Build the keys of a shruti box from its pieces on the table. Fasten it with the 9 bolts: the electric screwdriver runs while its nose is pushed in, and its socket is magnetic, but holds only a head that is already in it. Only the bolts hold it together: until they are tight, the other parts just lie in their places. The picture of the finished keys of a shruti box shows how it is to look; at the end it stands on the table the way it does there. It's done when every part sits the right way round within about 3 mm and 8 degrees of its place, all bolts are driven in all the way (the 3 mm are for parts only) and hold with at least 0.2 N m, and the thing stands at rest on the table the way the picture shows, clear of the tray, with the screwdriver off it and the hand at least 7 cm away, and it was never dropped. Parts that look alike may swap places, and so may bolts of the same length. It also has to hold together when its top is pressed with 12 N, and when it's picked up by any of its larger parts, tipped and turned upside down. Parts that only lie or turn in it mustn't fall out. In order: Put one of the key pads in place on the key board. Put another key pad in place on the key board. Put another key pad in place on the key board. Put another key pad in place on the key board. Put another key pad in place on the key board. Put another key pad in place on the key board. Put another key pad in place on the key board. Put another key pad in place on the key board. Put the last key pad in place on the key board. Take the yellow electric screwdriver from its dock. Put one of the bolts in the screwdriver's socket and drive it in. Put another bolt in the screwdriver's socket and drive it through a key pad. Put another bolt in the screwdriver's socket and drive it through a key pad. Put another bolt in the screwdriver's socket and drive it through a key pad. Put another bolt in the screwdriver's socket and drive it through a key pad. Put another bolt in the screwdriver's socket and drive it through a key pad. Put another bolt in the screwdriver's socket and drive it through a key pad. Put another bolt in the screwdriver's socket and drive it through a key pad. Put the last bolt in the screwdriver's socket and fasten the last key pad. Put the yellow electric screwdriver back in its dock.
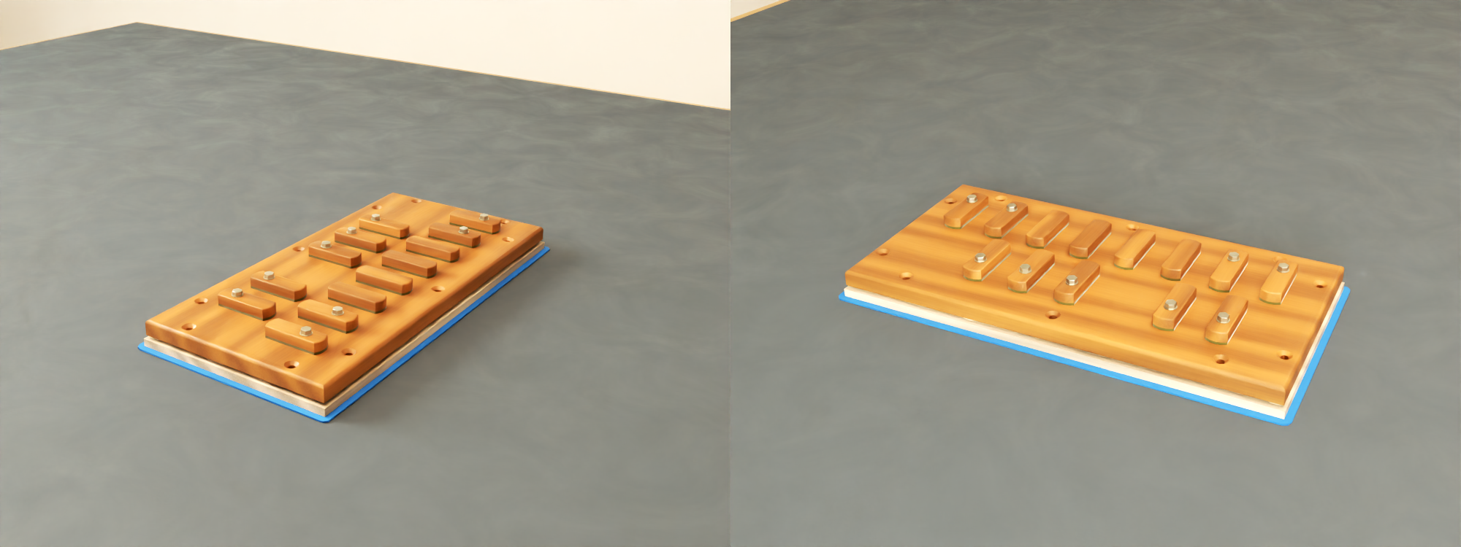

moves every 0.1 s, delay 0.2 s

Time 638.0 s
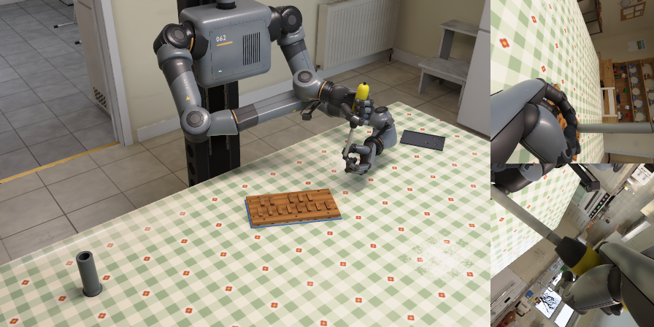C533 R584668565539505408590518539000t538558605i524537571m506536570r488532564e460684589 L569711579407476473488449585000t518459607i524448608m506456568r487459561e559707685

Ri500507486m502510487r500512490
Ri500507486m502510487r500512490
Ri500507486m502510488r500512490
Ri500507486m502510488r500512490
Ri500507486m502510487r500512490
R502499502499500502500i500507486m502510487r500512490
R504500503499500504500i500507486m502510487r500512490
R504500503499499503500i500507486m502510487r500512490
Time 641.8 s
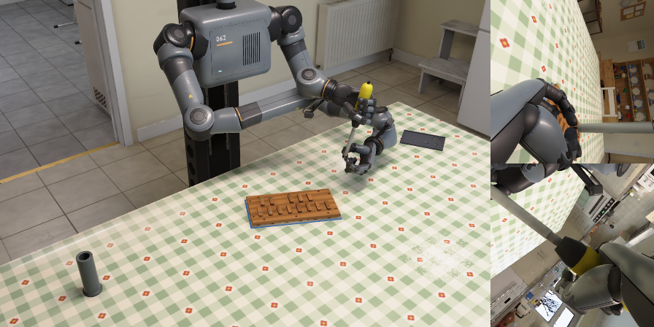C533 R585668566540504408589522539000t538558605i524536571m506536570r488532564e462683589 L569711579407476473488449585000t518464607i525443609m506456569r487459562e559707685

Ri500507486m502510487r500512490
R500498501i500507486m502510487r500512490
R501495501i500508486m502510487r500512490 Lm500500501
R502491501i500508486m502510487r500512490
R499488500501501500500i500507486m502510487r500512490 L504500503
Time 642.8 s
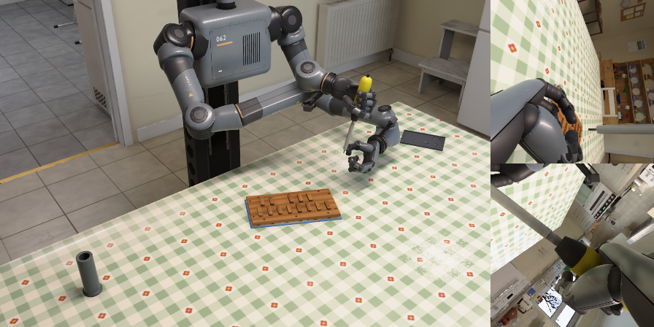C533 R581662564535505406592519535000t538558605i524536571m506536570r488532564e459683588 L575710583407476473488449585001t517466607i525441609m506456575r487460566e562707688

R454504482501511495500i500507486m502510487r500512490 L519494508503509484500
R456505481501511496500i500507486m502510487r500512490 L507499495504513478500
R456505481501511496500i500507486m502510487r500512490 L497502485503515475500
R455505481500511495500i500507486m502510487r500512490 L492502481502515474500
R454506481500512495500i500508486m502510487r500512490 L490502480501515473500
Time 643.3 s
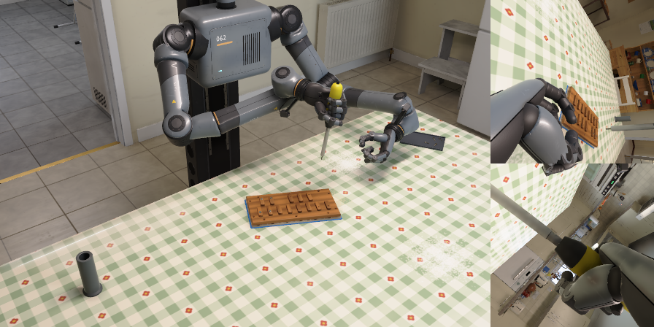C533 R556664554518504402598511518000t538558605i524536571m506536570r488532564e441689589 L585710588401503487488448585001t517466607i525441609m506456575r487460566e575698683

R454506483500512495500i500508486m502510487r500512490 L490502481499515473500
R459510485500510496500i500507486m502510487r500512490 L490503481497514474500
R469519488499508497500i500507486m502510487r500512490e473506511 L489503482496514474500
R480526491499505498500i500507486m502510487r500512490 L488503482495515474500
R490527495500503499500i500508486m502510487r500512490 L488504482493515474500
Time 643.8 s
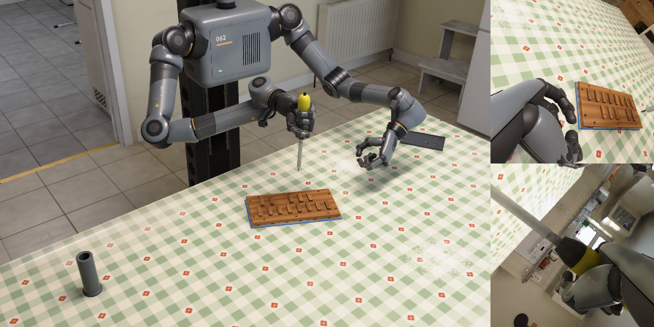C533 R532668545500503400600502500000t538558605i524536571m506536570r488532564e425694595 L581713578414549513488456589001t517466607i525441609m506456575r487460566e580689671

R497526498i500508486m502510487r500512490 L488504483491515475500
R500524501i500507486m502510487r500512490 L488504484490515476500
R500519501i500507486m502510487r500512490 L488504484489514477500
R500510500i500507486m502510487r500512490 L488504483487514477500
Ri500508486m502510487r500512490 L487505484486515477500
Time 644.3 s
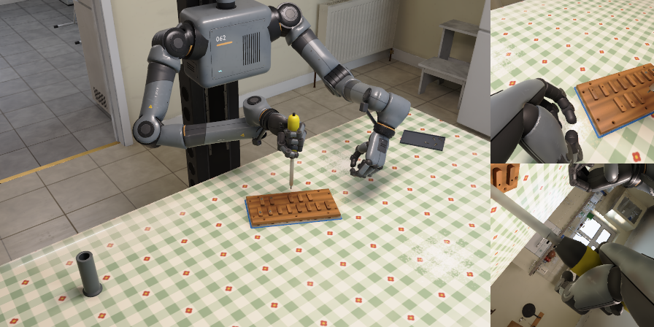C533 R528682543496502400600501496000t538558605i524536571m506536570r488532564e421697600 L577717569451585522497473596001t517466607i525441609m506456575r487460566e579685666

Ri500508486m502510487r500512490 L487506485485515478500
Ri500507486m502510487r500512490 L488506487485513481500
Ri500507486m502510487r500512490 L491505489487511485500
Ri500507486m502510487r500512490 L494504492490508490500
Ri500508486m502510487r500512490 L497502497495504495500
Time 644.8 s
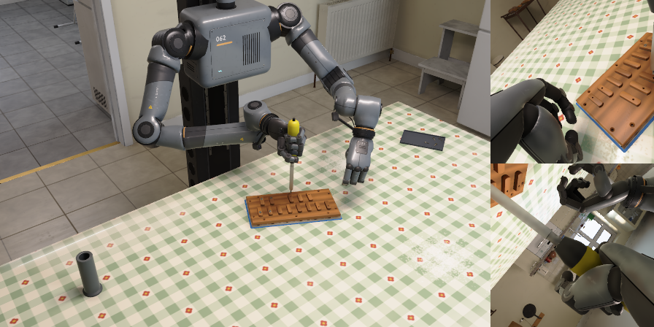C533 R528684543496502400600501496000t538558605i524536571m506536570r488532564e421697601 L572720559492600505517497598001t517466607i525441609m506456575r487460566e578688667

Ri500508486m502510488r500512490
Ri500507486m502510488r500512490 L500499500
Ri500507486m502510487r500512490
Ri500507486m502510487r500512490
Ri500508486m502510487r500512490
Ri500508486m502510487r500512490
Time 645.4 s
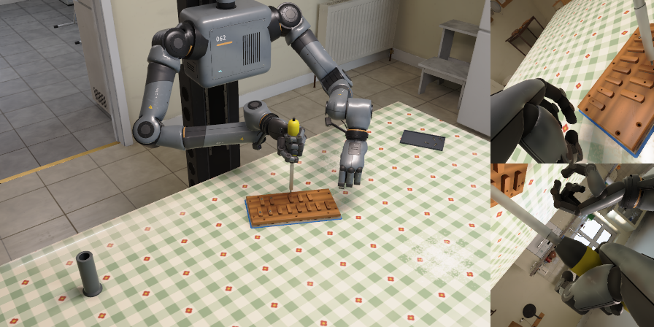C533 R528684543496502400600501496000t538558605i524537571m506536570r488532564e421697601 L572720557499600498523502597001t517466607i525441609m506456575r487460566e578688668

Ri500507486m502510487r500512490
Ri500507486m502510487r500512490
Ri500507486m502510487r500512490
Ri500508486m502510487r500512490
Ri500508486m502510487r500512490
Ri500507486m502510487r500512490
Ri500507486m502510487r500512490
Ri500507486m502510487r500512490
Ri500508486m502510487r500512490
Ri500508486m502510487r500512490
Ri500507486m502510487r500512490
Ri500507486m502510487r500512490
Ri500507486m502510487r500512490
Ri500508486m502510487r500512490
Ri500508486m502510487r500512490
Ri500507486m502510488r500512490
Ri500507486m502510488r500512490
R500501501i500507486m502510487r500512490
R500504501i500507486m502510487r500512490
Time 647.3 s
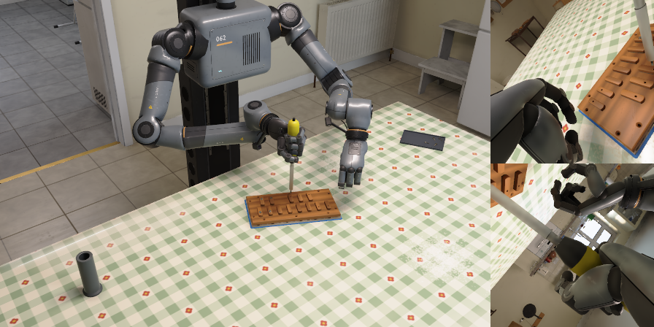C533 R528684543496502400600501496000t538558605i524536571m506536570r488532564e421697601 L572720557499600498523502597001t517466607i525441609m506456575r487460566e578688668

R499506501i500508486m502510487r500512490
R499505501i500508486m502510487r500512490
R499504501i500507486m502510487r500512490
R500502500i500507486m502510487r500512490
R500501500i500507486m502510487r500512490
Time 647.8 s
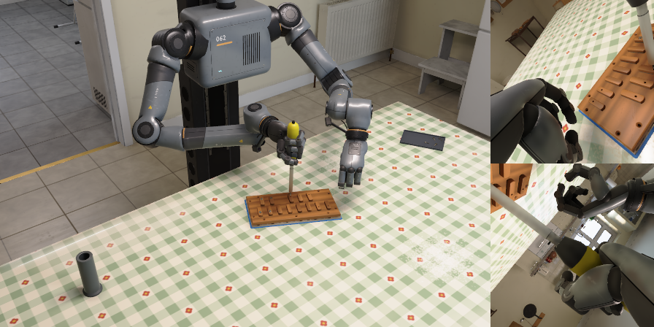C533 R528687543496502400600501496000t538558605i524537571m506536570r488532564e420698602 L572720557499600498523502597001t517466607i525441609m506456575r487460566e578688668

Ri500508486m502510487r500512490
Ri500508486m502510487r500512490
R499500500i500507486m502510487r500512490
Ri500507486m502510487r500512490
R499499499i500507486m502510487r500512490
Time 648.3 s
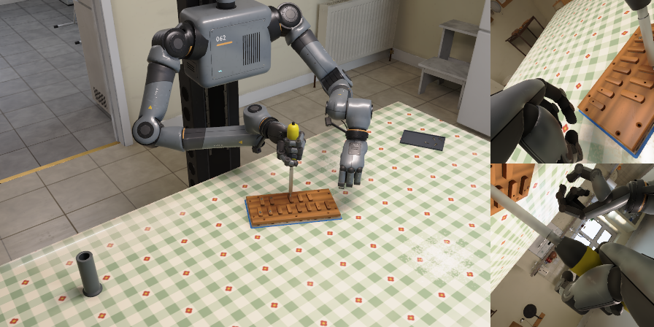C533 R528687543496502400600501496000t538558605i524537571m506536570r488532564e420698602 L572720557499600498523502597001t517466607i525441609m506456575r487460566e578688668

R500499500i500508486m502510487r500512490
Ri500508486m502510487r500512490
R500500501i500507486m502510487r500512490
R500501500i500507486m502510487r500512490
R500502500i500507486m502510488r500512490
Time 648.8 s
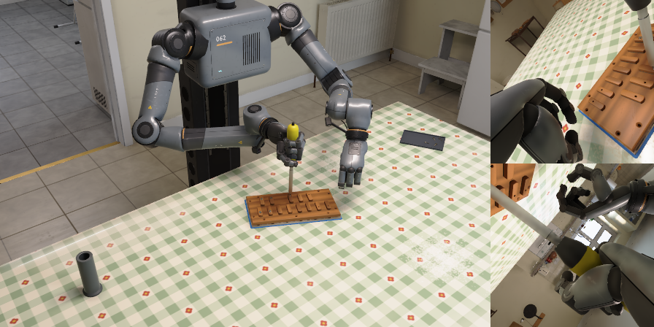C533 R528687543496502400600501496000t538558605i524537571m506536570r488532564e420698602 L572720557499600498523502597001t517466607i525441609m506456575r487460566e578688668

R500503500i500508486m502510488r500512490
R500503500i500508486m502510487r500512490
R499502500i500507486m502510487r500512490
Ri500507486m502510487r500512490
R499500500i500507486m502510487r500512490
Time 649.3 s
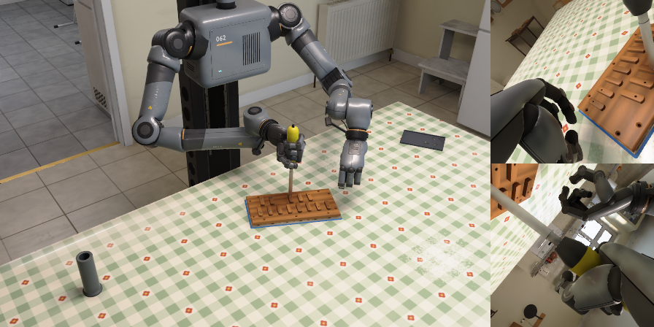C533 R528689543496502400600501496000t538558605i524537571m506536570r488532564e420698602 L572720557499600498523502597001t517466607i525441609m506456575r487460566e578688668

Ri500508486m502510487r500512490
Ri500508486m502510487r500512490
Ri500507486m502510487r500512490
Ri500507486m502510487r500512490
Ri500507486m502510487r500512490
Ri500508486m502510487r500512490
Ri500508486m502510487r500512490
Ri500507486m502510487r500512490
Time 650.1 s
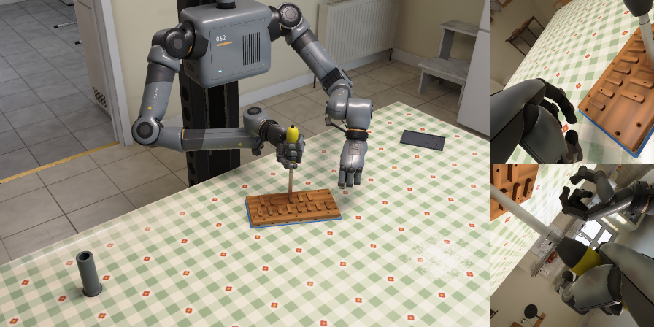C533 R528689543496503400600501496000t538558605i524537571m506536570r488532564e420698602 L572720557499600498523502597001t517466607i525441609m506456575r487460566e578688668

Ri500507486m502510487r500512490
Ri500507486m502510487r500512490
Ri500508486m502510488r500512490
Ri500508486m502510488r500512490
Ri500507486m502510487r500512490
Ri500507486m502510487r500512490
Ri500507486m502510487r500512490
R500500500i500508486m502510487r500512490
R500502500i500508486m502510487r500512490
R500504501i500507486m502510487r500512490
R499505500i500507486m502510487r500512490
R500505500i500507486m502510487r500512490
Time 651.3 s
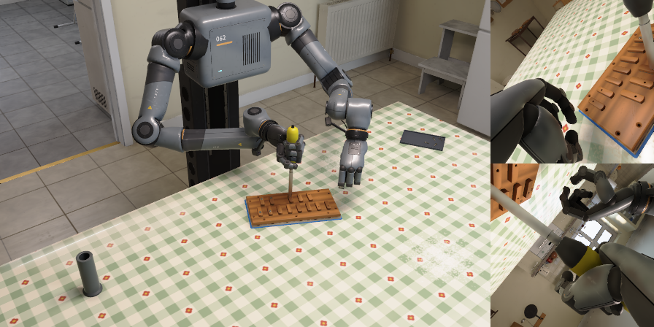C533 R528689543496503400600501496000t538558605i524537571m506536570r488532564e420698602 L572720557499600498523502597001t517466607i525441609m506456575r487460566e578688668

R500505500i500508486m502510487r500512490
Ri500508486m502510487r500512490
Ri500507486m502510487r500512490
R500505500i500507486m502510487r500512490
Ri500507486m502510487r500512490
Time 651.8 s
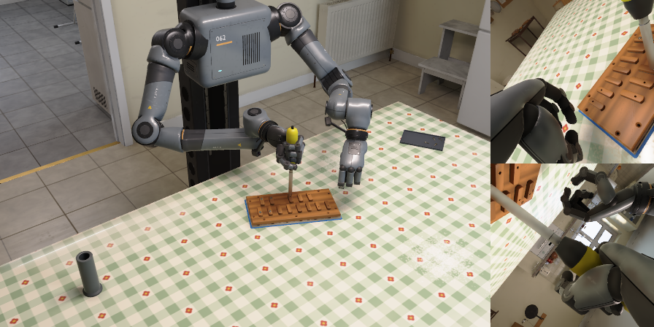C533 R528690543496503400600500496000t538558605i524537571m506536570r488532564e420698603 L572720558499600498523502597001t517466607i525441609m506456575r487460566e578688668

Ri500508486m502510487r500512490
Ri500508486m502510487r500512490
Ri500507486m502510487r500512490
R500505501i500507486m502510487r500512490
Ri500507486m502510487r500512490
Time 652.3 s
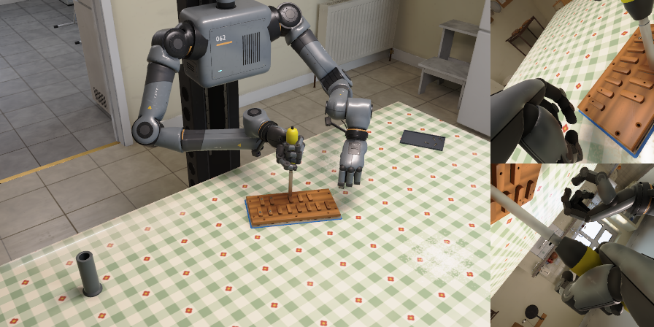C533 R528690543496503400600500496000t538558605i524537571m506536570r488532564e420698603 L572720558499600498523502597001t517466607i525441609m506456575r487460566e578688668

R500505500i500507486m502510487r500512490
Ri500507486m502510487r500512490
R500505500i500507486m502510487r500512490
Ri500507486m502510488r500512490
Ri500508486m502510488r500512490
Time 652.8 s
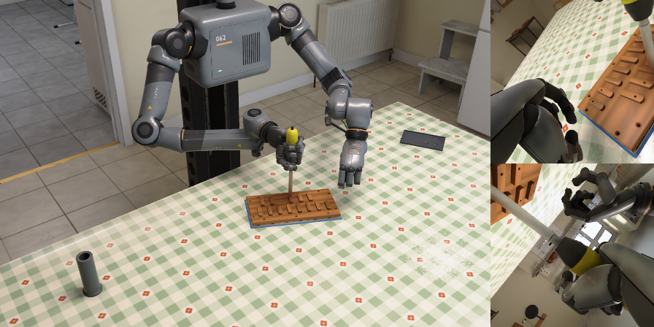C533 R528691543496503400600500496000t538558605i524536571m506536570r488532564e420698603 L572720558499600498523502597001t517466607i525441609m506456575r487460566e578688668

R500505501i500507486m502510487r500512490
Ri500507486m502510487r500512490
Ri500507486m502510487r500512490
R500505500i500507486m502510487r500512490
Ri500507486m502510487r500512490
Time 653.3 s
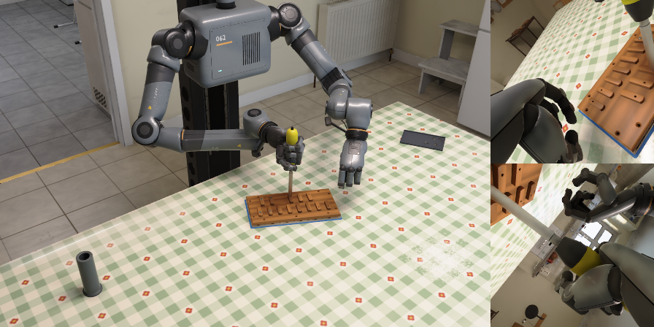C533 R528691543496503400600500496000t538558605i524537571m506536570r488532564e420698603 L572720558499600498523502597001t517466607i525441609m506456575r487460566e578688668

R500505500i500507486m502510487r500512490
Ri500507486m502510487r500512490
R500506500i500507486m502510487r500512490
Ri500507486m502510487r500512490
R500505501i500507486m502510487r500512490
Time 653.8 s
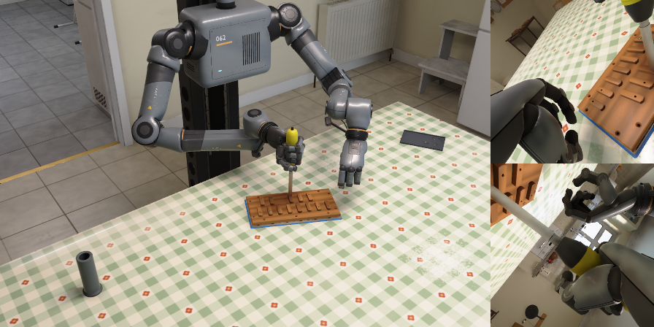C533 R528691543496503400600500496000t538558605i524536571m506536570r488532564e420698603 L572720558499600498523502597001t517466607i525441609m506456575r487460566e578688668

Ri500507486m502510487r500512490
Ri500507486m502510487r500512490
R500505500i500507486m502510487r500512490
R500506500i500507486m502510487r500512490
Ri500507486m502510487r500512490
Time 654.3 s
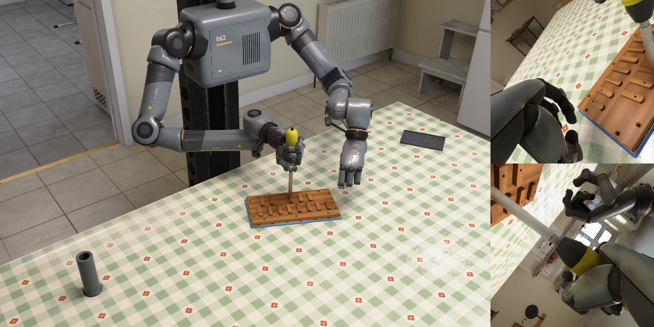C533 R528691543496503400600500496000t538558605i524536571m506536570r488532564e420698603 L572720558499600498523502597001t517466607i525441609m506456575r487460566e578688668

Ri500507486m502510487r500512490
Ri500507486m502510487r500512490
Ri500507486m502510487r500512490
Ri500507486m502510487r500512490
Ri500507486m502510487r500512490
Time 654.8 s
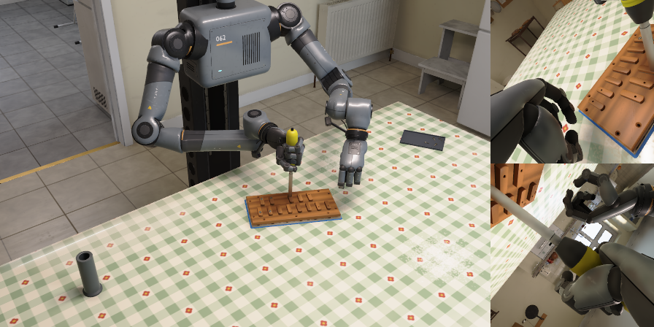C533 R528692543496503400600500496000t538558605i524536571m506536570r488532564e420698603 L572720558499600498523502597001t517466607i525441609m506456575r487460566e578688668

R500506500i500507486m502510487r500511490
Ri500507486m502510487r500512490
Ri500507486m502510487r500512490
Ri500507486m502510487r500512490
Ri500507486m502510487r500512490
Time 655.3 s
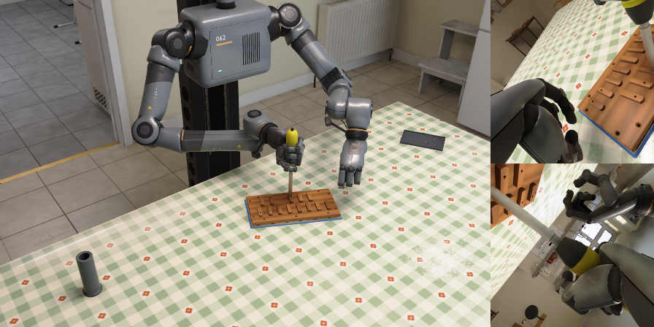C533 R528692543496503400600500496000t538558605i524537571m506536570r488532564e420698603 L572720558499600498523502597001t517466607i525441609m506456575r487460566e578688668

Ri500507486m502510487r500512490
Ri500507486m502510487r500511490
Ri500507486m502510487r500511490
Ri500507486m502510487r500512490
Ri500507486m502510487r500512490e523543568
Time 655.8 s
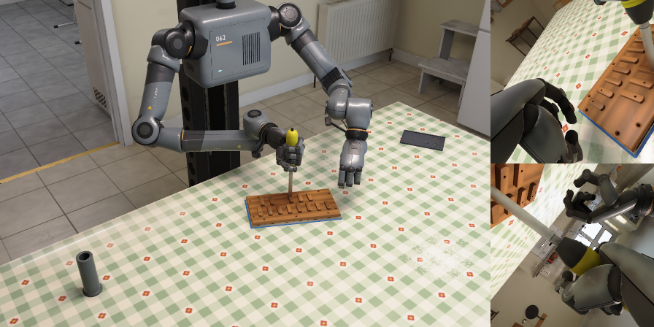C533 R528692543496503400600500496000t538558605i524537571m506536570r488532564e420699603 L572720558499600498523502597001t517466607i525441609m506456575r487460566e578688668

Ri500507486m502510487r500512490
Ri500507486m502510487r500511490
Ri500507486m502510487r500512490
Ri500507486m502510487r500512490
Ri500507486m502510487r500512490
